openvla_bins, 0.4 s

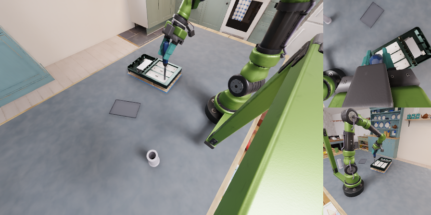R 10 -249 542, -46 71 53, -60 -69 41, 32. Camera 533, 0 -55 -84

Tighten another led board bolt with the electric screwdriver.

129 128 129 128 128 128 0
